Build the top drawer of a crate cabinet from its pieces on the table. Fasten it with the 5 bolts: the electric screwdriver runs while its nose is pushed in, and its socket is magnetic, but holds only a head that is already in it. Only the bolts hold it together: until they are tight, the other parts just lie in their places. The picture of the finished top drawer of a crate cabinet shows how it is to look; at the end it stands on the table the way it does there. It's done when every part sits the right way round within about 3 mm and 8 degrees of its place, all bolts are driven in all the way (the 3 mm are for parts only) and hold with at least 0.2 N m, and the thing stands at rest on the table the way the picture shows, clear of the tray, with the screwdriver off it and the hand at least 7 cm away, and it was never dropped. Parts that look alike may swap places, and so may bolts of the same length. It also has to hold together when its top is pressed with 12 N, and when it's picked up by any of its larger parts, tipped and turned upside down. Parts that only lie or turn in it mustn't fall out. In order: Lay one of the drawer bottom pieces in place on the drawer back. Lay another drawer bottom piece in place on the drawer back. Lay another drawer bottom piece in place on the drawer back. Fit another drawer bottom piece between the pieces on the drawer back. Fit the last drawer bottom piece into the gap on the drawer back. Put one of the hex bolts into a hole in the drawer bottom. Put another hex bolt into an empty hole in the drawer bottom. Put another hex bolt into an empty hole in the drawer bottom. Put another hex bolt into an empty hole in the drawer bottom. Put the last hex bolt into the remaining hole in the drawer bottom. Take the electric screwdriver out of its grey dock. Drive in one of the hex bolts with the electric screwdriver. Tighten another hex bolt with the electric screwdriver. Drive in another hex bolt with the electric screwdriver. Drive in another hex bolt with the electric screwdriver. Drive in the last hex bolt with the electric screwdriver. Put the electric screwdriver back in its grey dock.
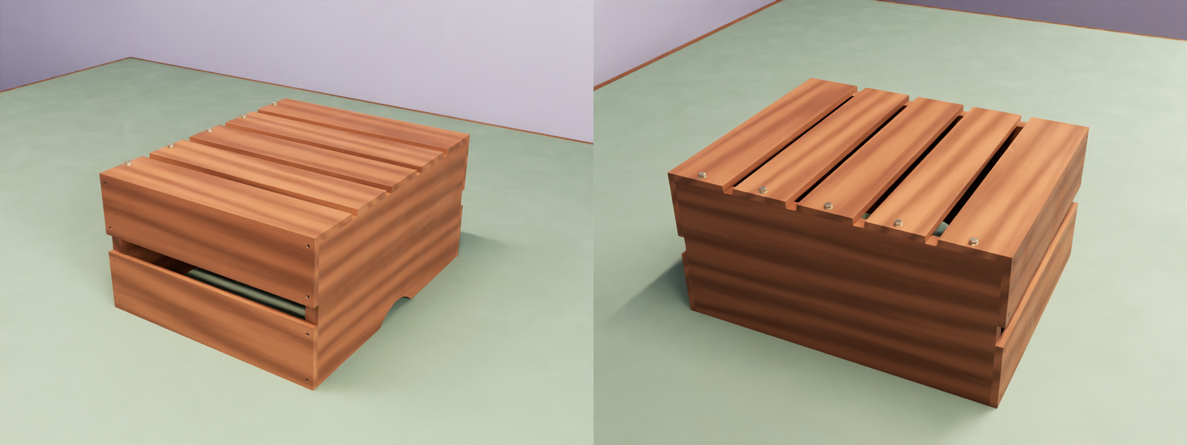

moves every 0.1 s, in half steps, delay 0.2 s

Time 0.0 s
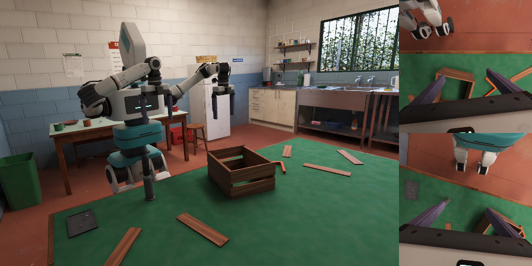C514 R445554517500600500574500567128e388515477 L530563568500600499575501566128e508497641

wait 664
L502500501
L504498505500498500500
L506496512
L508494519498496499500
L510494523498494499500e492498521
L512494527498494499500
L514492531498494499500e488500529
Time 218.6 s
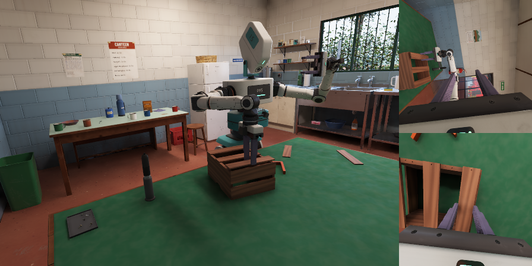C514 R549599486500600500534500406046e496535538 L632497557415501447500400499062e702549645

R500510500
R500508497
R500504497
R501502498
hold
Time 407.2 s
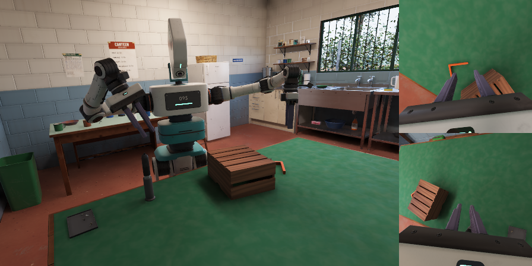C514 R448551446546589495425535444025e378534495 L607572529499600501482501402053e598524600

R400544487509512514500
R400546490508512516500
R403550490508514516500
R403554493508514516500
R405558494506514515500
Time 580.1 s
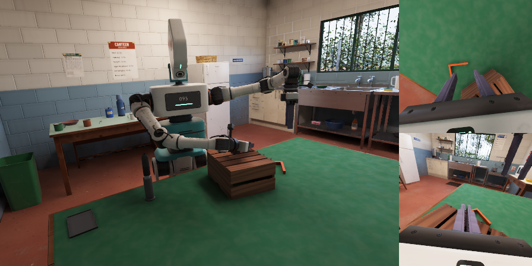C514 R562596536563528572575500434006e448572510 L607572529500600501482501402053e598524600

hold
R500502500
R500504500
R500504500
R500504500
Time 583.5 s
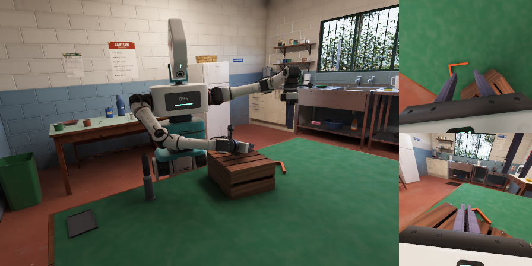C514 R562597536563528572575500434006e449573511 L607572529500600501482501402053e598524600

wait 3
R500502500
R500504500
hold
R500502500500500500514
R500500500500500500508
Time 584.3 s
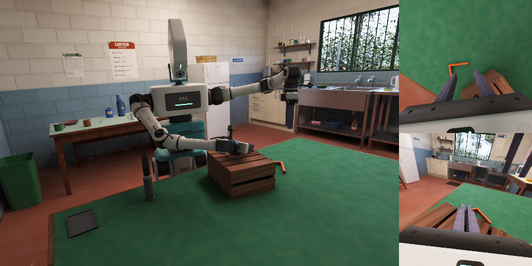C514 R562598536563528572575500434006e449573511 L607572529500600501482501402053e598524600

hold
R500500500
hold
hold
hold
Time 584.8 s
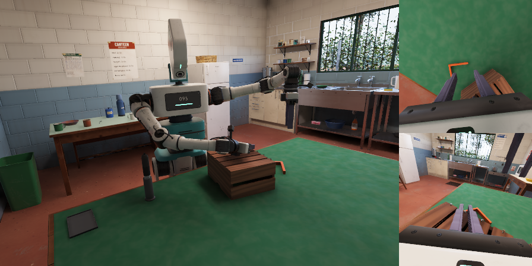C514 R562598536563528572575500434014e449573511 L607572529500600501482501402053e598524600

hold
hold
hold
hold
hold
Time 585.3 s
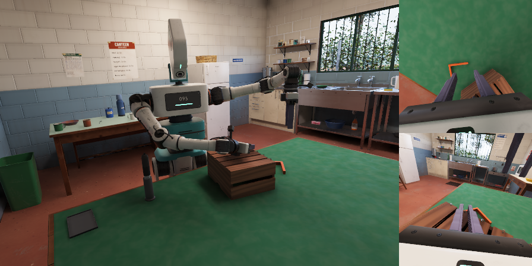C514 R562598536563528572575500434014e449573511 L607572529500600501482501402053e598524600

hold
hold
hold
hold
hold
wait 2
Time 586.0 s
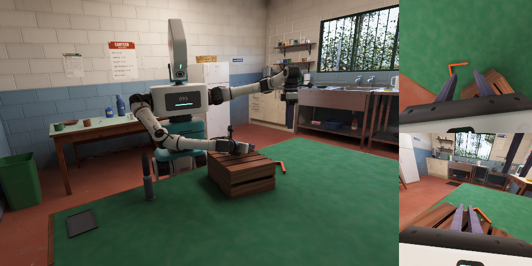C514 R562598536563528572575500434014e449573511 L607572529500600501482501402053e598524600

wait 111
R500496500 L496500499500498500505
R498476499502500501500 L474498491498494503500
R495458496504502508500 L450498480497490508503
R480460490510508527500 L423496472496486509500
R463476482518516546500 L404494471496484509500
R445484476522522554500 L396492469496486509500
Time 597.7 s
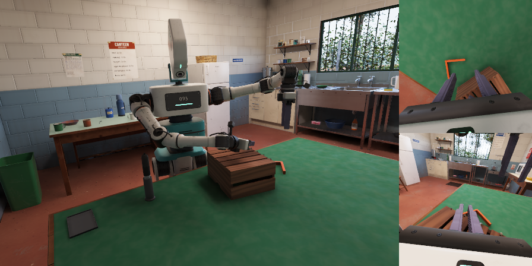C514 R561592535563529572574505433014e448571509 L600571526496600499487498401058e598524599

R434484471521524556500e438454449 L396492469496488509500
R425484466519524554500 L396492469496488509500
R418486463520526553500 L397494471496488509503
R410486463520528553500 L396494472497488508500e489484464
R406484459519530552500 L396492472498488509500
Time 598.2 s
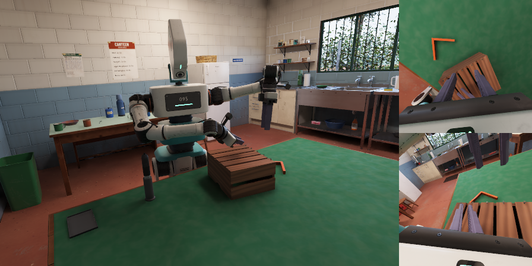C514 R544587528559548566544549425014e433560496 L571569517489599494501494400056e597523593

R404482458517532550500 L397492471497490510500
R402484457516532549500 L397496471496490509500e480484453
R401484459515534546500 L399496472497490508500
R400484457514534545500 L398494473498490509500
R401484456513534542500e430444503 L396494472498490509500e468482446
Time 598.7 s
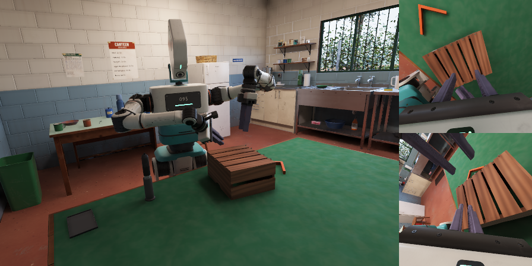C514 R519583516552564557492570429014e412545489 L543568509483598490512492401059e593519581

R401484456512536541500 L396496472497488508506
R401482456510536540500 L396496472497488508500
R400482457508536539500 L394496471497490510503e456484445
R401484456508538536500 L397496471497490510500
R402484454508540536500 L397494471498490509500
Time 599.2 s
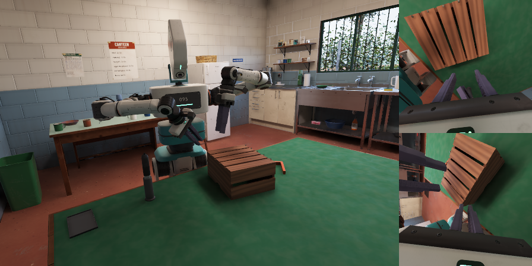C514 R491578504543576548444565448014e392532491 L515566502478597486523491403059e583514565

R402482454506540535500 L396496472498490509500
R402480454505540534500 L396498472498490509500e439486452
R400480453503540532500 L396498472497490510500
R399480452502542531500 L397498471497490510500
R402480451503544530500e458478529 L398502469497490510505e431494458
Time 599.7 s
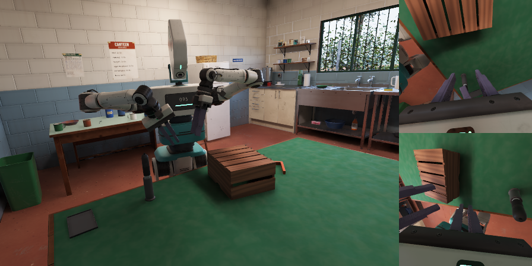C514 R465573492534586538412544481014e375523497 L486565494472594483533493406062e568510550

R403478450501544528500 L398502469497490510500
R403478450500544527500 L397504471498488509500
R403478450500546527500 L397508471498488509500
R403478450498548526500 L397510471497488510500e421504476
R404478448496548525500 L398512469498488513497
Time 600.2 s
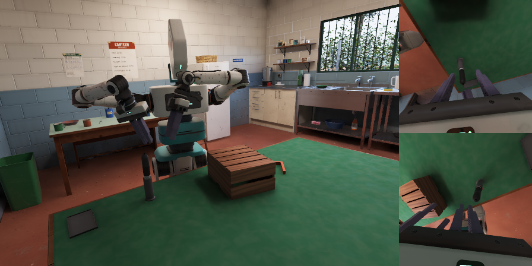C514 R441568480526593528404522517014e364519505 L461566486467592479542495409065e548509539

R405478447495550526500e486484519 L401520469499486514500
R405478447494552525500 L410536470499486514500
R405478447492554524500 L440564480497490510500e462532487
R408480446492556521500 L473588490497494508500
R418480446489558522500 L494596495
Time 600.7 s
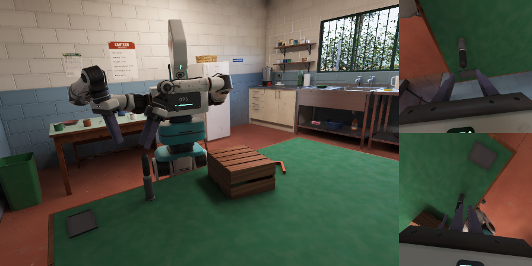C514 R412561464513598514423501564014e358516511 L432573478459588474554500416064e526514532

R427484450487556520500 L500590497499498502500e500540493
R449488462489544514500 L500566500
R469494474491530508500 L499540502
R487498488494516505500 L502520501
hold
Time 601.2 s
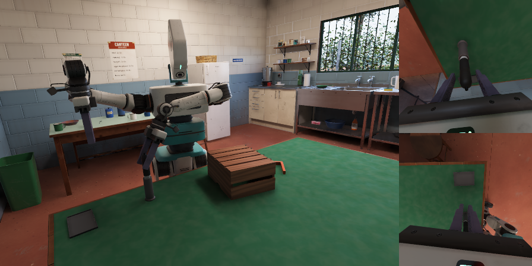C514 R393557452502600502462499592014e357514513 L429595477458586472556501417064e524524530

L500500500
R501500498
hold
hold
hold
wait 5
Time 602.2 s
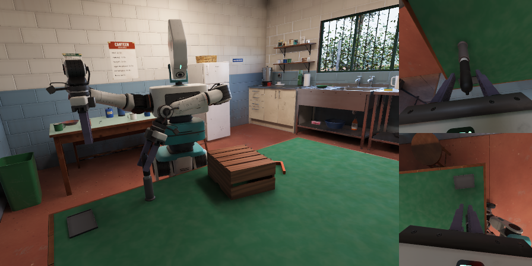C514 R392557451500600500466500594014e357514513 L429596477458586472556500417064e524525530

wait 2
L500502500500500500496
L500506500
L501512498500500500488
L503516500
L502518501500500500492
L500518500
L500516500500500500496
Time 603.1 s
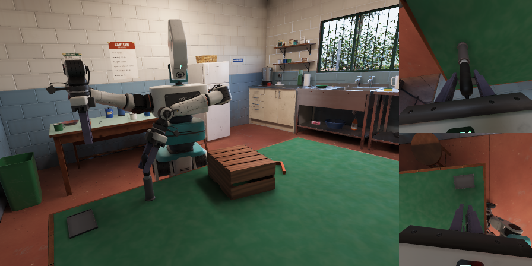C514 R392557451500600500466500594014e357514513 L430599477458586472556500417044e524527530

L500512500
L502508501
hold
hold
L500500500500500500460
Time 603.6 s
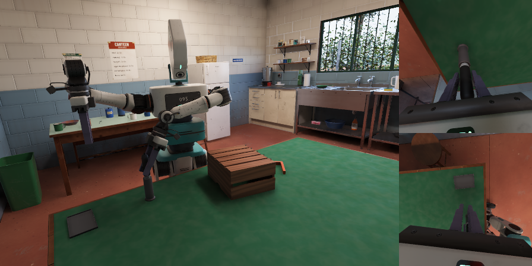C514 R392557451500600500466500594014e357514513 L430602477458586472556500417040e524529529

hold
hold
hold
hold
hold
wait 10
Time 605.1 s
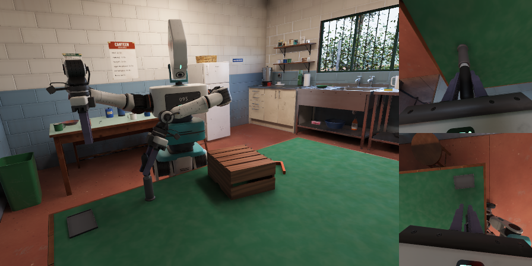C514 R392557451500600500466500594014e357514513 L430602477458586472556500417031e524529529

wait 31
L500490500
L500468500e503478502
L500438500
L502412501
L503398500
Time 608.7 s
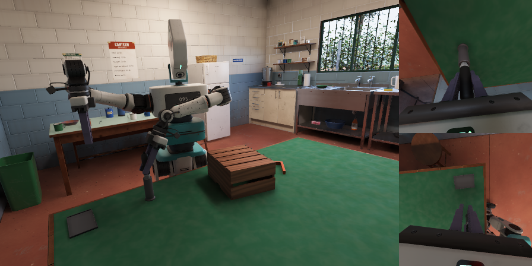C514 R392557451500600500466500594014e356514513 L430600477458586472556501417031e524527529

L506394499503496500500e499448514
L518404506508484499500
L544426518518466496500
L570448530524452495500
L586464542525446494500e542446524
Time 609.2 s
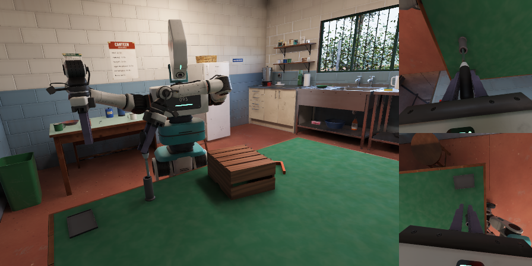C514 R392557451500600500466500594014e357514513 L432574478460588473560503420031e525514532

R500500500 L594472548525444494500
L597476550522446494500e550452533
L597480550519448492500
L599482551517448490500
L599484554514448491500e550462540
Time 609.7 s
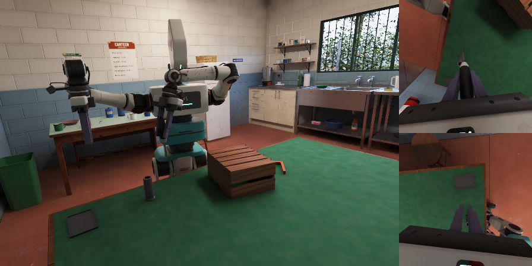C514 R392557451500600500466500594014e357514513 L455564488477594477591512459031e536500540

L600486553513450490500
L599486554512450491500e547466548
L599488554510450490500
L599486554508450489500
L599486554507450488500e542474557
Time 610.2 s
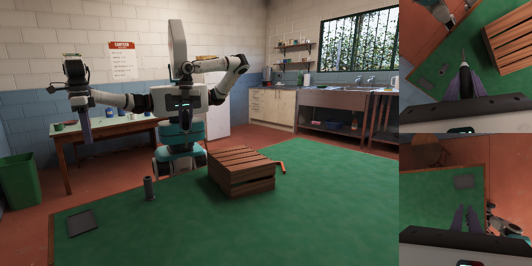C514 R392557451500600500466500594014e357514513 L481560503494598482600507507031e550490551

L601488555504450488500
L598490556502450487500
L598490556501448486500e537482560
L599490554500448487500
L599492554498448486500
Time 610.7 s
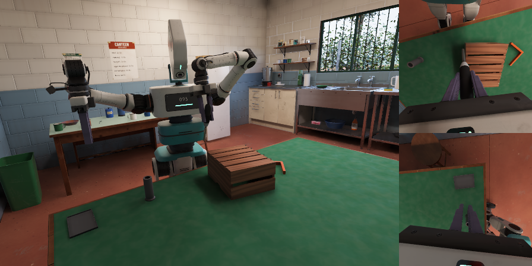C514 R392557451500600500466500594014e357514513 L508556518512598487586496551031e563484567

L598494556496448485500e531492566
L598494556493448482500
L598496556492446481500
L599502554490444480500
L596508552487444480500e524506555
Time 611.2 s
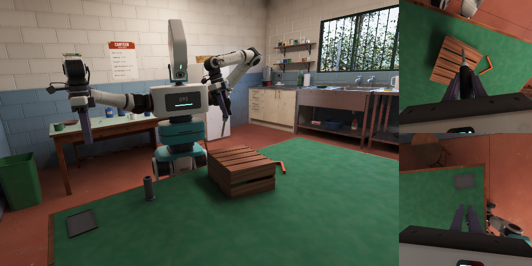C514 R392557451500600500466500594014e357514513 L535554533529595493551490585031e572482585

L587518548486446479500
L570534540486450479500e526526515
L548544526488462483500
L524542511494480491500
L506530502
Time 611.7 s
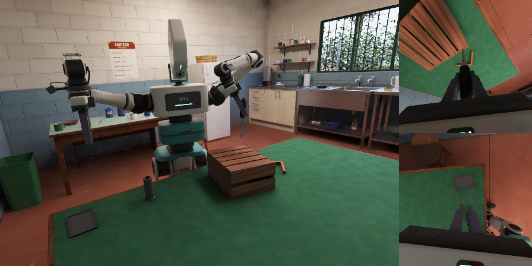C514 R392557451500600500466500594014e357514513 L558558547547588501502498600031e580486597

L499514502
hold
hold
hold
hold
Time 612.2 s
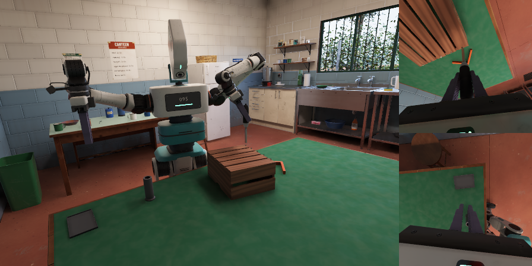C514 R392557451500600500466500594014e357514513 L561564548551586503493500600031e581488594

hold
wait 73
L500502497
L498504496
L498506496
L498508499
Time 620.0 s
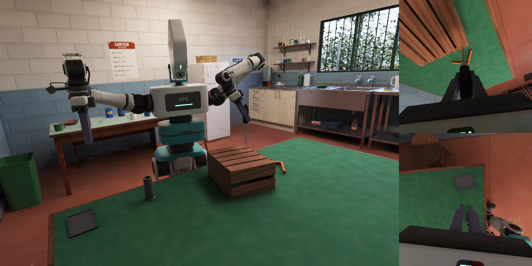C514 R392557451500600500466500594014e357514513 L561565548551586503493500600031e581488594

L497508500
L498506499
L500506500
L500506500
L499508502
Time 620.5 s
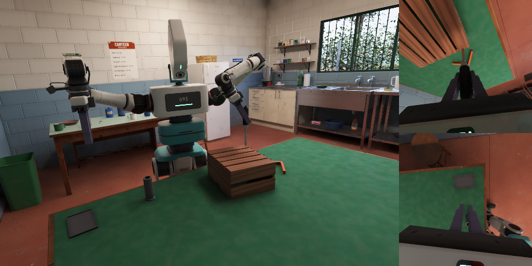C514 R392557451500600500466500594014e357514513 L561567547551586503493500600031e581488593

L500510500
L500512500
L500514500
L502514501
hold
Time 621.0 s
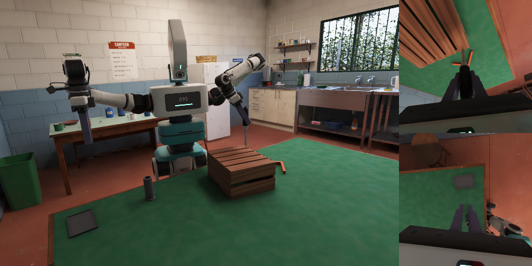C514 R392557451500600500466500594014e357514513 L561568547551586503493500600031e581489592

hold
hold
hold
hold
hold
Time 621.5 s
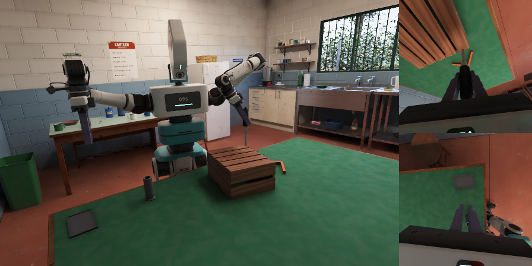C514 R392557451500600500466500594014e357514513 L561569548551586504493500600031e581489591

hold
L500508500
hold
hold
L503508500
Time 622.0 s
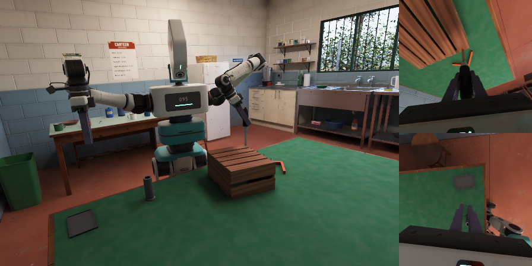C514 R392557451500600500466500594014e357514513 L561569548551586503493500600031e581489592

hold
hold
L500508500
hold
hold
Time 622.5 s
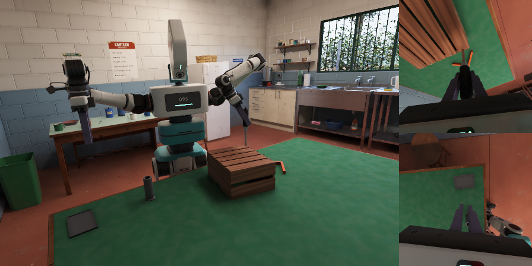C514 R392557451500600500466500594014e357514513 L561569548551586503493500600031e581489592

hold
L502508501
hold
hold
L500508500
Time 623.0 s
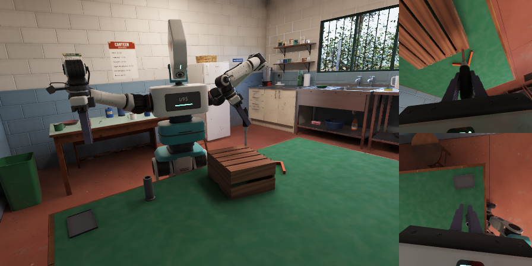C514 R392557451500600500466500594014e357514513 L561569548551586503493500600031e581489591

hold
L501508498
hold
hold
hold
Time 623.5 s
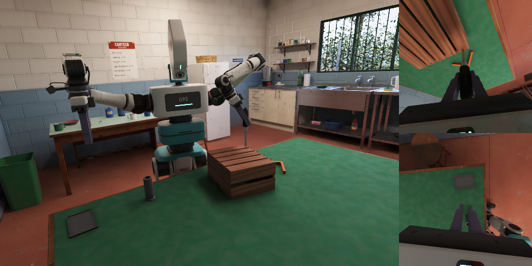C514 R392557451500600500466500594014e357514513 L561569548551586503493500600031e581489591

hold
hold
L500508500
hold
hold
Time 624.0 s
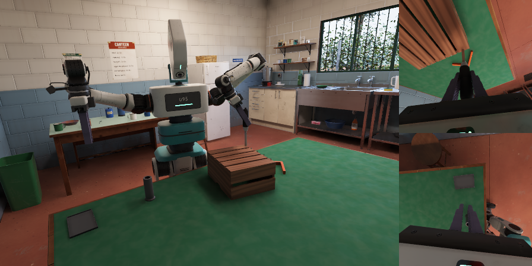C514 R392557451500600500466500594014e357514513 L561569548551586504493500600031e581489591

L502508501
hold
hold
L500508500
hold
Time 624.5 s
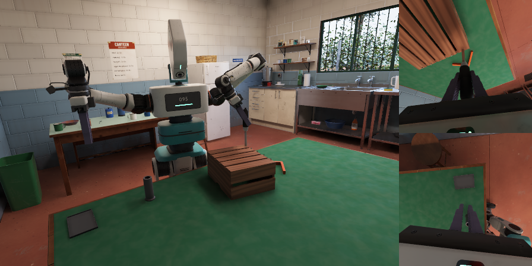C514 R392557451500600500466500594014e357514513 L561570548551586503493500600031e581489591

L501508498
hold
hold
L502508501
hold
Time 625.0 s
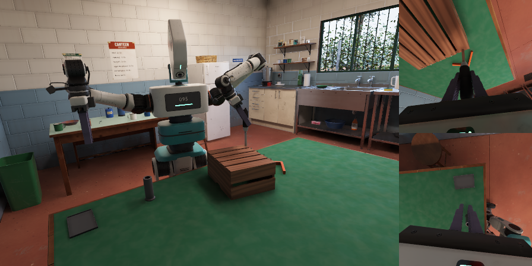C514 R392557451500600500466500594014e357514513 L561570547551586504493500600031e581489591

hold
hold
hold
hold
hold
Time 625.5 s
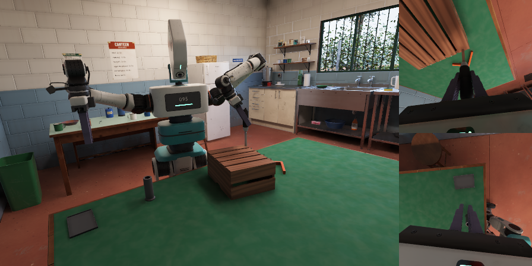C514 R392557451500600500466500594014e357514513 L561570548551586504492500600031e581489591

hold
hold
hold
hold
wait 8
L501502498
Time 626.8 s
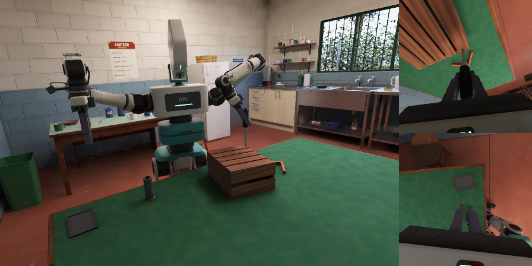C514 R392557451500600500466500594014e357514513 L561570548551586503493500600031e581489591

L501496498
L500494500
L500492500
L500490500
L500486500
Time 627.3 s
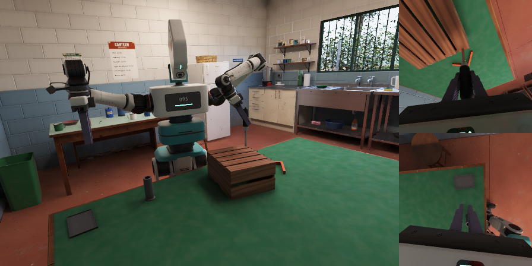C514 R392557451500600500466500594014e357514513 L561569548551586503493500600031e581489592

hold
hold
hold
hold
hold
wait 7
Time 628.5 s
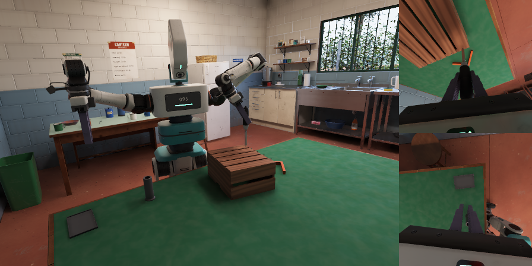C514 R392557451500600500466500594014e357514513 L561567548551586503493500600031e581489593

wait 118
L501494496
L502486487
L509486472
L517490458
L520494450
L518496449
L512500464
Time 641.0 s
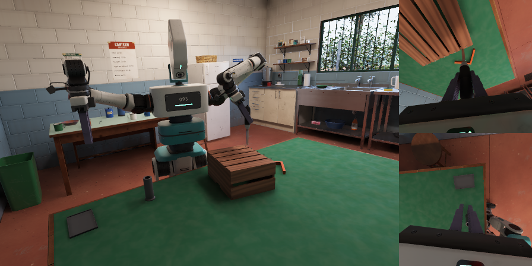C514 R392557451500600500466500594014e357514513 L563565542550586504493500600031e581489590

L504504485e495496494
L500506497
L498506499
L500506500
L502506501
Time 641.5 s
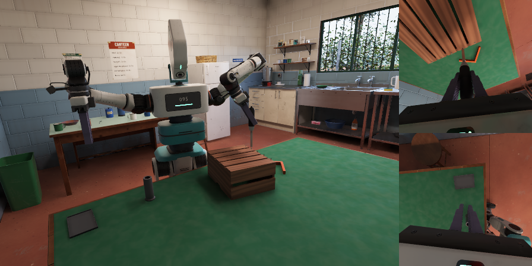C514 R392557451500600500466500594014e357514513 L566566534551586503493500600031e580489586

L499504502
L499504502
L497508500
L499510502
L500510500
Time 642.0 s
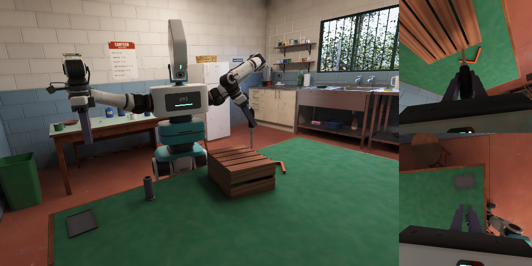C514 R392557451500600500466500594014e357514513 L566568534551586503493500600031e580490586

L500512500
L500512500
hold
hold
hold
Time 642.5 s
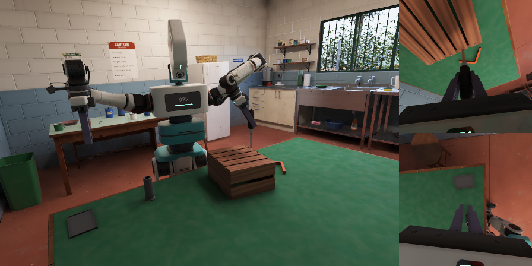C514 R392557451500600500466500594014e357514513 L566569534551586503493500600031e580490585

hold
hold
hold
L500510500
hold
